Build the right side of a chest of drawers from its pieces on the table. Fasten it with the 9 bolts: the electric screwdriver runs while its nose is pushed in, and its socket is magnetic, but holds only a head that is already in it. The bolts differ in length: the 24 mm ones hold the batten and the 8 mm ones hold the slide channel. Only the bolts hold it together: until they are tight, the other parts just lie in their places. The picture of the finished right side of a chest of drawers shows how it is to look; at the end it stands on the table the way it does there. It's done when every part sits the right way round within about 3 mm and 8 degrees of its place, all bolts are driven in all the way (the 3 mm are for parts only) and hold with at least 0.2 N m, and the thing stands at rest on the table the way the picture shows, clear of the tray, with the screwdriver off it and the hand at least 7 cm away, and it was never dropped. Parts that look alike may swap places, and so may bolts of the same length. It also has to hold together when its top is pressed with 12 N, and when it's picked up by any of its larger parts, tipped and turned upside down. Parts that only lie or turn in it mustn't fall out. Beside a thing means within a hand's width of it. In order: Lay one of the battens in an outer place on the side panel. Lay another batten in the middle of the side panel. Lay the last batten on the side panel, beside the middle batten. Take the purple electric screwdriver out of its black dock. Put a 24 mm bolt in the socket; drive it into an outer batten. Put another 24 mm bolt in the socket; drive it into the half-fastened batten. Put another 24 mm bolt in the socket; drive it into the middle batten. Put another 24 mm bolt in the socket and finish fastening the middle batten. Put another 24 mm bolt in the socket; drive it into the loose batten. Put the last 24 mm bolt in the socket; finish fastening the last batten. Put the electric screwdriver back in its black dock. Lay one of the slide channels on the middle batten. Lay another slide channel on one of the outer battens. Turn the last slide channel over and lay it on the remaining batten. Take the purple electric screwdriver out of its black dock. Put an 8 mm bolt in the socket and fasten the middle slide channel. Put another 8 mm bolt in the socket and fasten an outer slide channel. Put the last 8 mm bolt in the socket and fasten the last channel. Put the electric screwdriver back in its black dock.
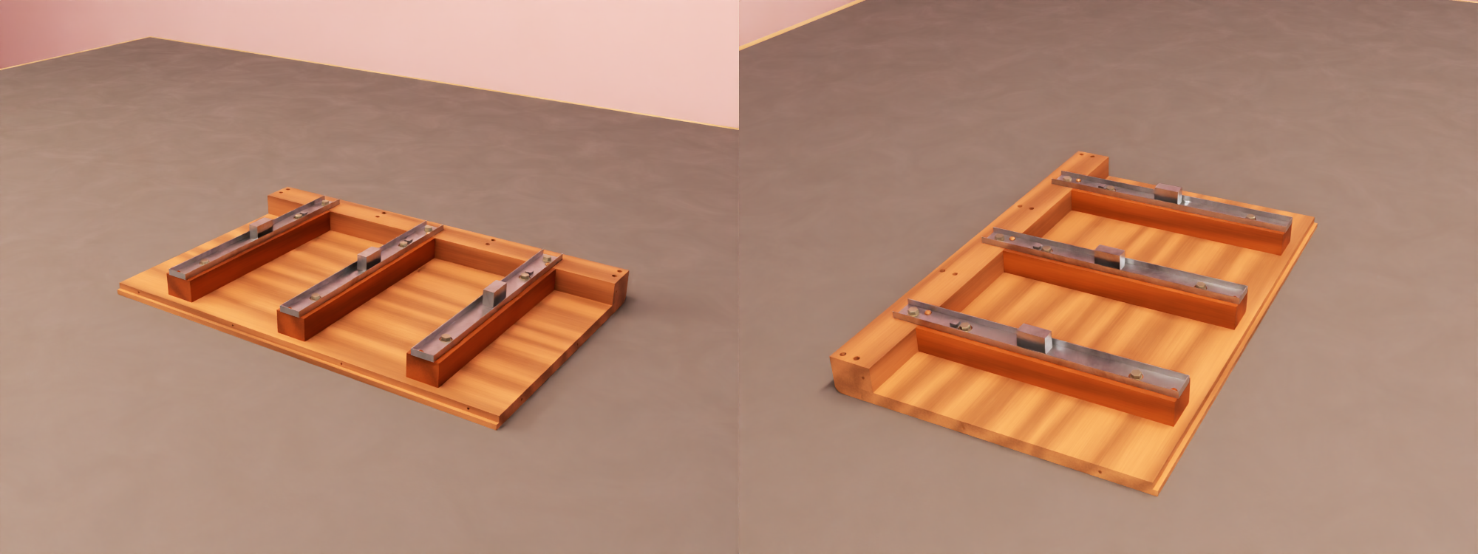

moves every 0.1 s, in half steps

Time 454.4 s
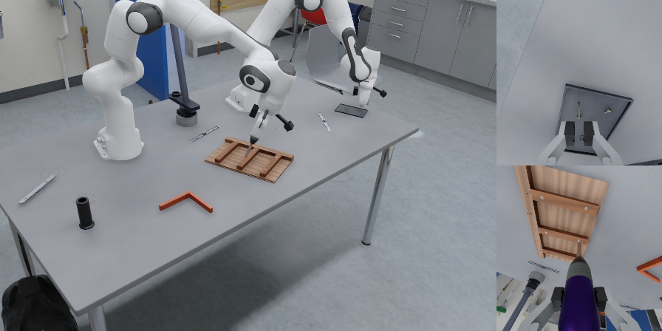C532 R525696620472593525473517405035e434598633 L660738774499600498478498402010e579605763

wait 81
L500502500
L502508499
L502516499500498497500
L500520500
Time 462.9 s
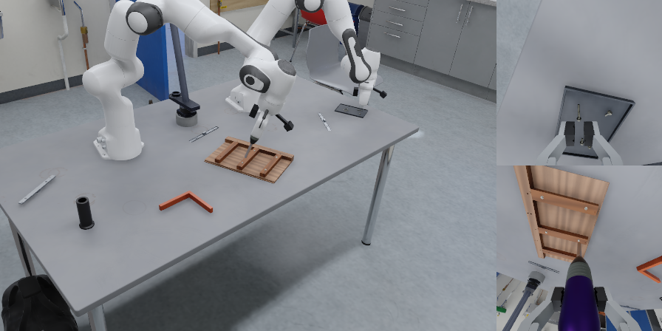C532 R525696620472593525473517405035e434598633 L660739774499600498479498402010e580606763

L501522502500498500500
L500520500
L500518500
L500514500
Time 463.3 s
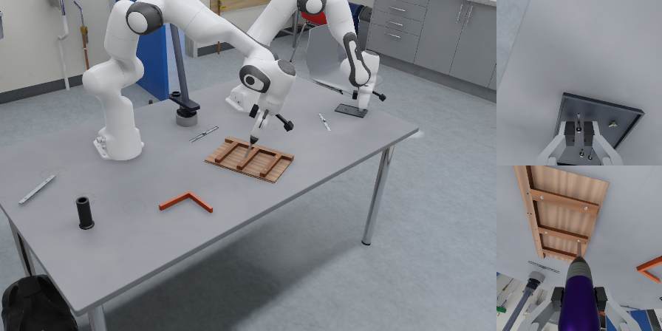C532 R525696620472593525473517405035e434597633 L660743774500600498480498402010e583608763

L500512500
L502506499502500499497
hold
L500500500500500500497
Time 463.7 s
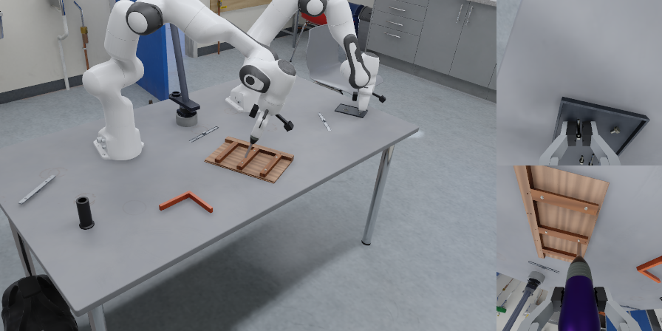C532 R525696620472593525473517405035e434598633 L660745774500600499480499402007e584609763

L498500501500500500497
hold
L500500500
hold
hold
L500500500500500500504
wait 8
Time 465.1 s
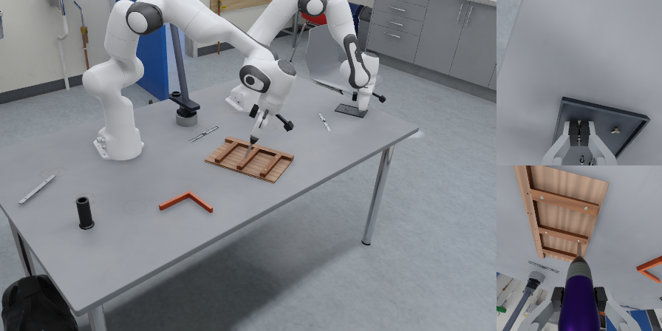C532 R525696620472593525473517405035e434598633 L660745774500600499480499402002e584609763

Le501498510
hold
hold
hold
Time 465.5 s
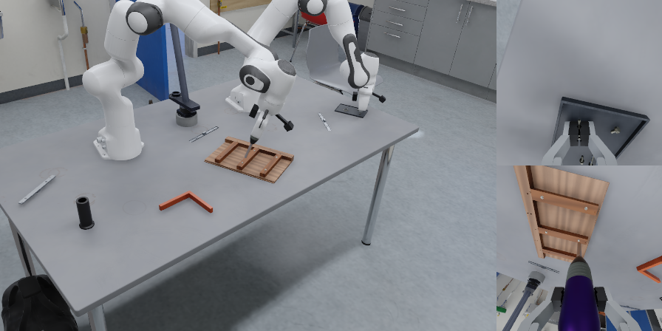C532 R525696620472593525473517405035e434598633 L660745774500600499480499402002e584609764

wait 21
L500500500500500500490
R500494500 L500496500
R500486500 L500490500
R503474503500498497500 L498478494497498500500
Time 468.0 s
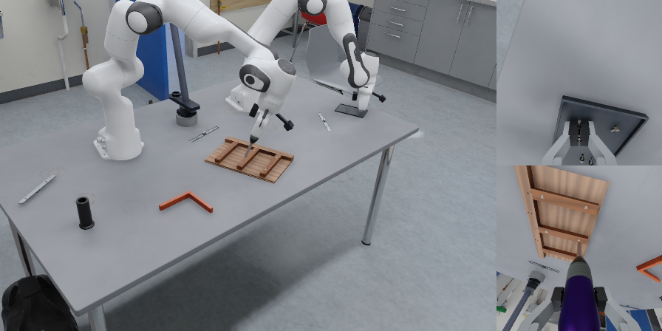C532 R525695620472593525473517405035e433597633 L660745774500600499480499402002e583609764

R504462510499496496500 L494466490496496501500
R508448522496492493500 L483454480493492504500
R516436534494486487500 L467446468490488506500
R521430545493480482500 L455444451484484509500
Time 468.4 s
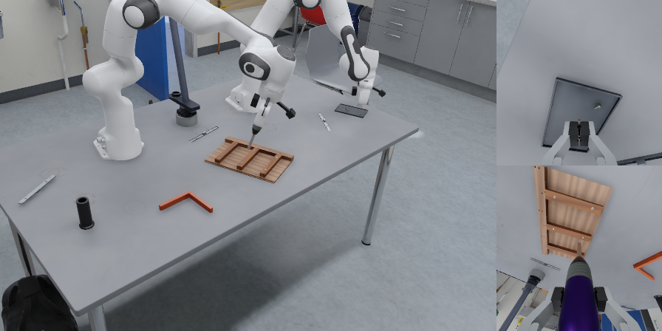C532 R527685624477595521480516403035e429594637 L656736770499600493486493401002e577602765

R524430556490476479500 L444448438479480510500
R527432559487474479500 L436452431476478512500
R527436559486476478500 L432454427475478514500
R526442554487476479500 L429454427476478515500
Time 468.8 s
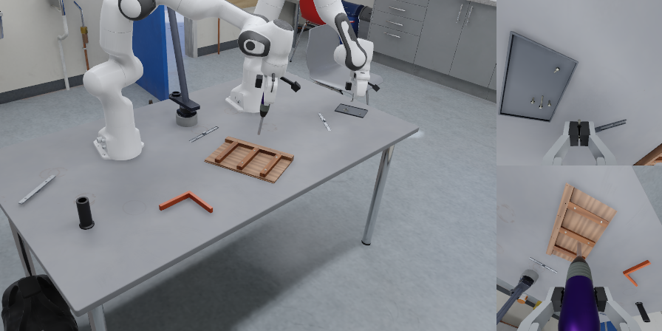C532 R531673634487598511497511401035e423589644 L646726758495598479500479402002e564593767

R525450550487478482500 L425456425476480518500
R522462541488482486500 L424464421477482520500
R519476531491486489500 L425472417477484522500
R510490518496490493500 L423482411480486525500
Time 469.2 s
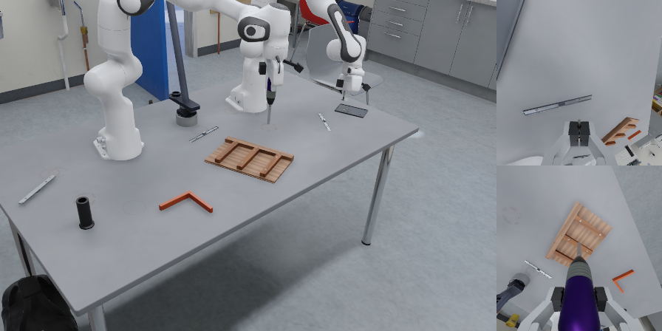C532 R536663645498600500514500401035e420587648 L628718740486591460519463409002e553587768

R505500509 L421488412481488527500
R503502503 L420496413482490528500
R501502502500500500500 L421498415484490530500
L420500416486492530500
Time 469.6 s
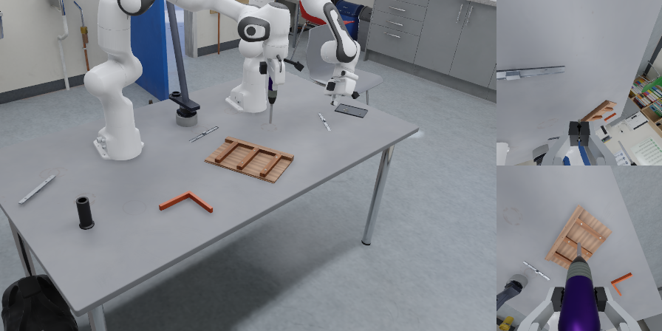C532 R537663646500600500516500401035e420587649 L612716722473581448535458416002e549586766

L420500416486494530500
L418500417486494530500
L417500416488496532500
L415498417489496533500
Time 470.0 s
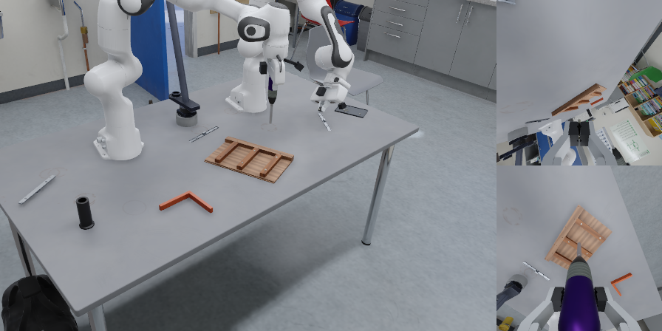C532 R537664646500600500516500401035e420587649 L595716705460569440548460422002e548586762

L414496419489498533500
L415496420489498533500
L418496420492498533500
L418496420493498535500
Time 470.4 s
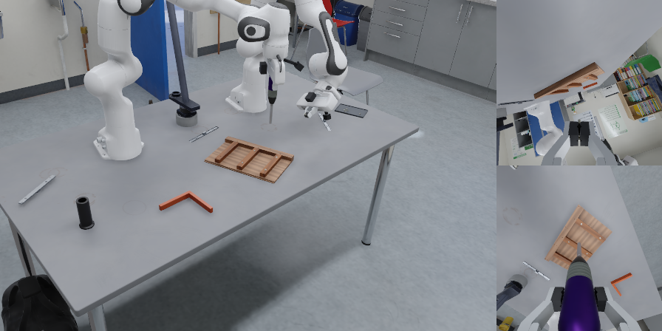C532 R537664646500600500516500401035e420587649 L577715688446554435558468425002e550588757

L417496419493498535500
L418496420493500535500
L423496423493500535500
L426496424493500535500
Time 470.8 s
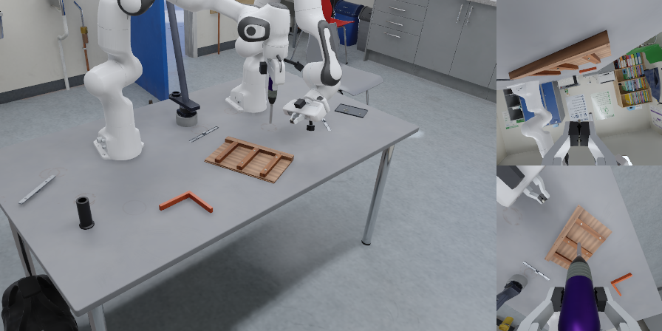C532 R537664646500600500516500401035e420587649 L560714672435536433565480427002e554592749

L424494421494500536500
L424494421496500535500
L426496424496500532500
L437498436497498527500
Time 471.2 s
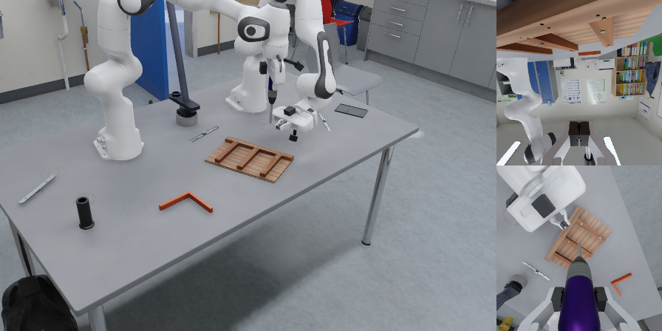C532 R537664646500600500516500401035e420587649 L545713655428517432568494427002e559598740

L448498449499498520500
L464498465499498511500
L476500478
L491500489498500501500
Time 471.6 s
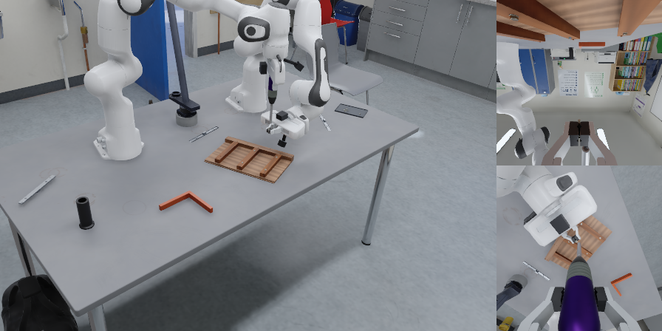C532 R537664646500600500516500401035e420587649 L536713647427510432568500427002e560602736

L497502497
hold
hold
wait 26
R498500501
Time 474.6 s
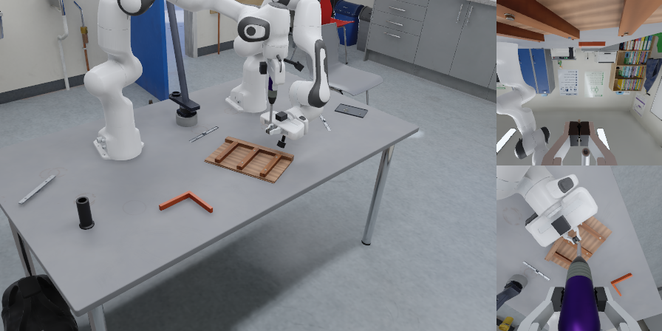C532 R537664646500600500516500401035e420587649 L536713647427509432568500427002e561602735

R497504503
R495510504
R492516507
R492518507
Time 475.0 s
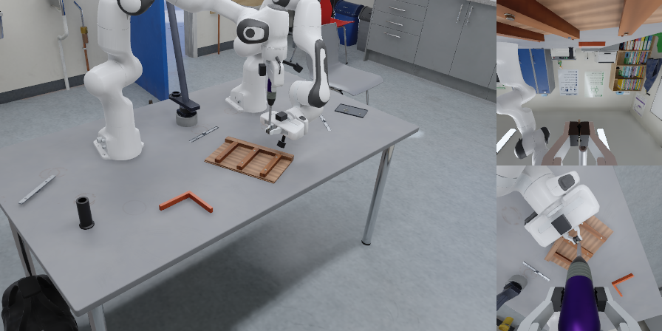C532 R536665646500600500516500401035e420587649 L536713647427509432568500427002e561602735

R494516505500498500500
R498514501
R500510500 L500498500
R500508500
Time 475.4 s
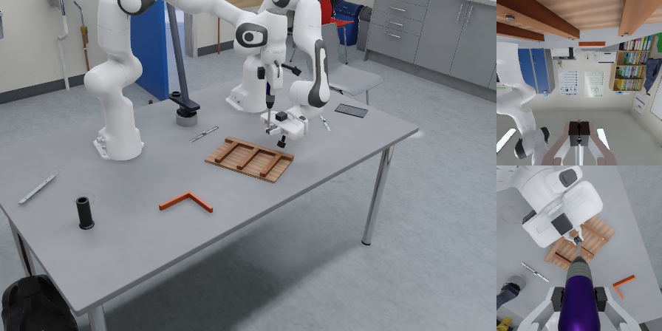C532 R535669647500600500517500401035e420587649 L536713647427509432568500427002e561602735

R500504500
R500502500500494500500
R500500500500482500500
R500498500500488500500
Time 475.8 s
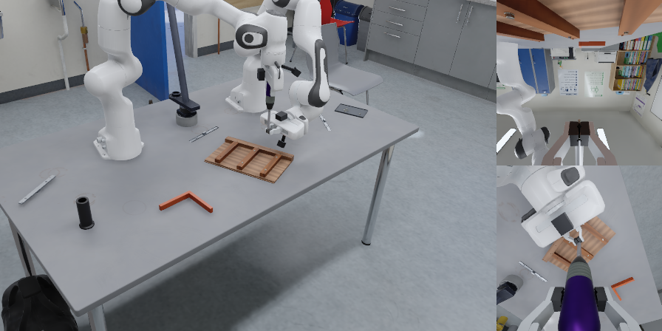C532 R535670647500600500523500403035e420587649 L536713647427509432568500427002e561602735

R500498500500508500500
R500498500500524500500
R500498500500528500500
R500498500500522500500
